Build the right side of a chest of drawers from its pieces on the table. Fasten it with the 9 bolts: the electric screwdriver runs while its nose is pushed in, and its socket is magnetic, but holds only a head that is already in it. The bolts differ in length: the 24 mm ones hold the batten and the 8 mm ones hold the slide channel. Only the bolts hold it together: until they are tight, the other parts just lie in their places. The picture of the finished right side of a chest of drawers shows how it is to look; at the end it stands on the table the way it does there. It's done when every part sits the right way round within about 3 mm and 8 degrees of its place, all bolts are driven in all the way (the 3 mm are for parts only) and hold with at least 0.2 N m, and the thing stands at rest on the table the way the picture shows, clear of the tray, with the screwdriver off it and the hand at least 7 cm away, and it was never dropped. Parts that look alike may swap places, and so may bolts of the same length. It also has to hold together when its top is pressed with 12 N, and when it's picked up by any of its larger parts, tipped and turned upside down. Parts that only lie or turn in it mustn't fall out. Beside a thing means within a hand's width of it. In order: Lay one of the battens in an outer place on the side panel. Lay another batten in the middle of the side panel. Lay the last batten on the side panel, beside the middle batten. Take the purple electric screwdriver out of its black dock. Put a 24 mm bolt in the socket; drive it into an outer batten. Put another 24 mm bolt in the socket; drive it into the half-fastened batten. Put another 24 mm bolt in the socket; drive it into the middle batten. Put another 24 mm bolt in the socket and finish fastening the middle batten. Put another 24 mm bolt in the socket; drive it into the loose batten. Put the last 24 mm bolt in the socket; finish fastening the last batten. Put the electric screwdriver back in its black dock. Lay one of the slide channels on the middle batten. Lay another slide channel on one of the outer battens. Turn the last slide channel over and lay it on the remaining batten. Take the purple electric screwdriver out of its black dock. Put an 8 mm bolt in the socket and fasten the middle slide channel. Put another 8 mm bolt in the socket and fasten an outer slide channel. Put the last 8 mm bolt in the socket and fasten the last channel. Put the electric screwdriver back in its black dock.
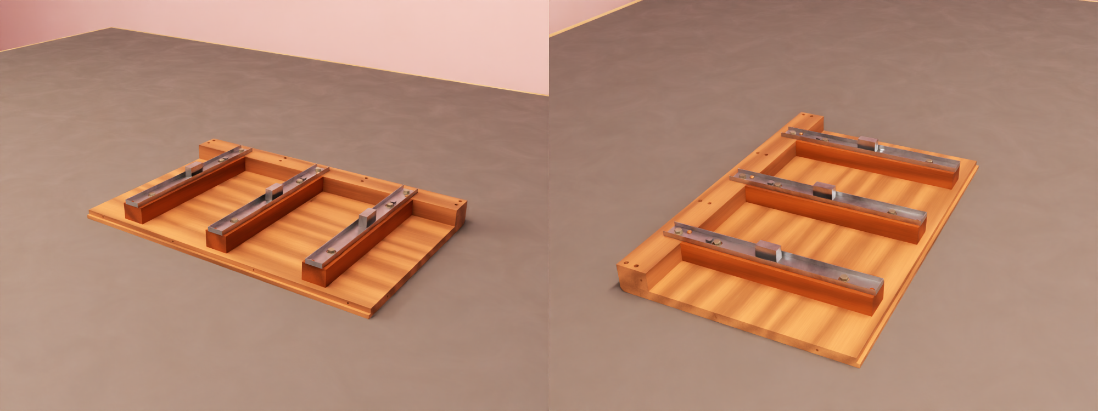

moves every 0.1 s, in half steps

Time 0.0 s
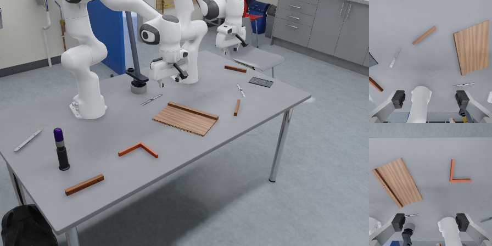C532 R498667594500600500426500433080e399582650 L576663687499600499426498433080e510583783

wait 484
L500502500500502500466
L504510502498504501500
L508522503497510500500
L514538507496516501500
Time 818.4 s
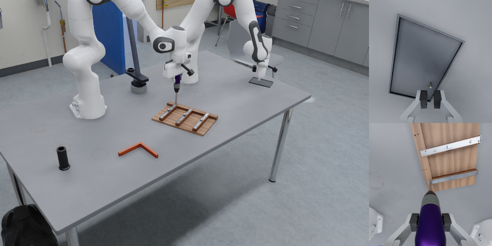C532 R506702676500600499437499422035e411584658 L642738770500600497488497401010e571600755

hold
hold
R497510500
hold
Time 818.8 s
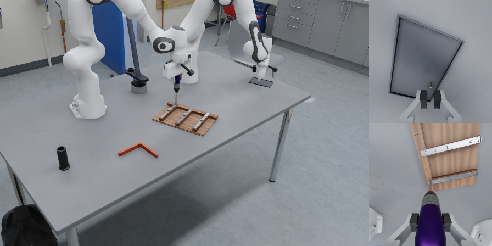C532 R506702676500600499437499422035e411584657 L642738770500600497488497401010e571600755

R500510500
R500510500
hold
hold
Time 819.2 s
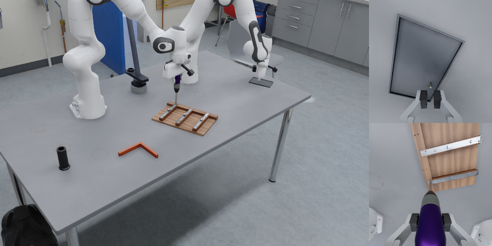C532 R506702676500600499437499422035e411584657 L642738770500600497488497401010e571600755

R500512500
hold
hold
R497510500
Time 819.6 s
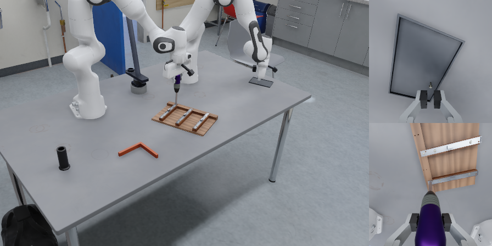C532 R506702676500600499437499422035e411584657 L642738770500600497488497401010e571600755

hold
hold
hold
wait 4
R498506501
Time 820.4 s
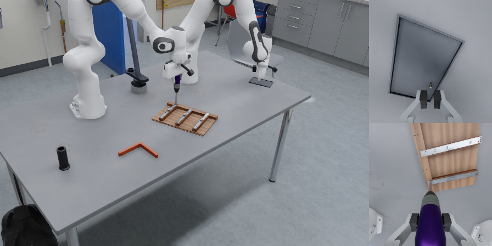C532 R506702676500600499437499422035e411584658 L642738770500600497488497401010e571600755

R498500501
R498498501
R500498500
R497500497504500499500
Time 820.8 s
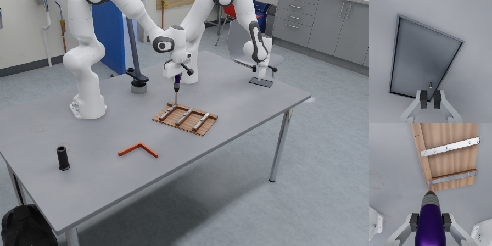C532 R506701676501600499437499422035e410584658 L642738770500600497488497401010e571600755

R495500491507500496500
R490502485513500494500
R489502481516500491500
R486502475519502491500
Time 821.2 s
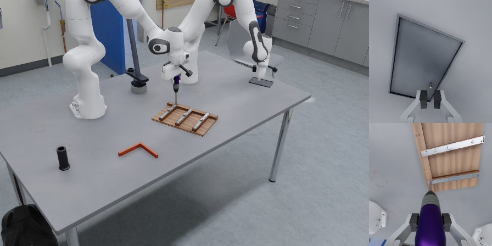C532 R504701673505600508438509422035e407583659 L642738770500600497488497401010e571600755

R486504472519502491500
R486504472519500491500
R485506473518500490500
R486506475516502491500
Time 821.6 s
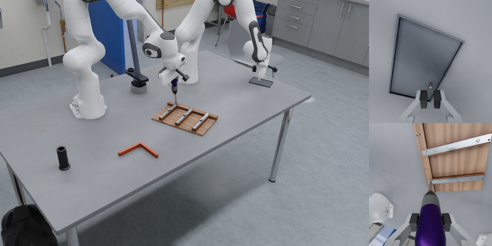C532 R502702667512597522439524425035e404583659 L642738770500600497488497401010e571600755

R488506476513502494500
R491504481507502496500
R493502485506500498500
R495498488
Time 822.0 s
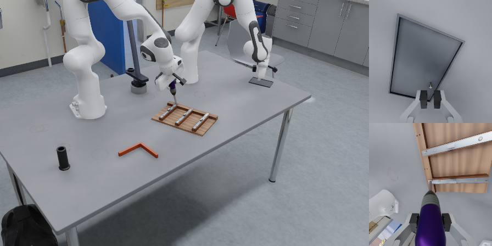C532 R499703663518593533440537429035e403582658 L642738770500600497488497401010e571600755

R498492491
R498478491497502500500
R495464488
R492462488
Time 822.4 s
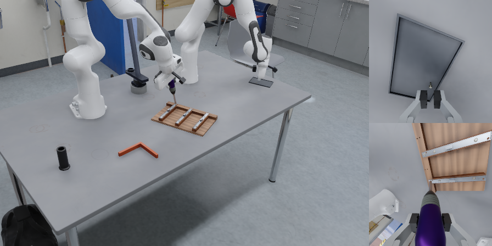C532 R498700661518593532440536429035e399582660 L642738770500600497488497401010e571600755

R494466487
R496476490
hold
hold
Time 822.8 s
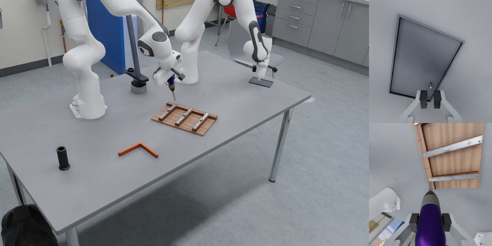C532 R497695659518593532440536429035e394582661 L642738770500600497488497401010e571600755

hold
hold
Re501500492
hold
hold
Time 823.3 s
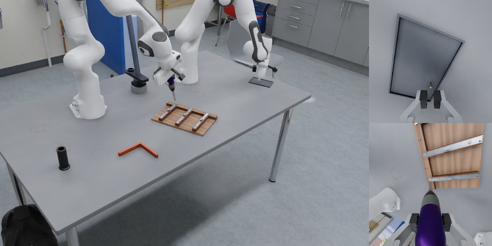C532 R497695659518593532440536429035e395582660 L642738770500600497488497401010e571600755

hold
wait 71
L500504500
L500510500502500499500
L502518499
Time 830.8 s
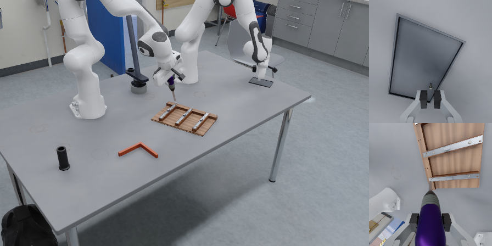C532 R497695659518593532440536429035e395582660 L642739770500600498488498401010e572600755

L502522499
L501522502500502500500
L503520500
L501518502
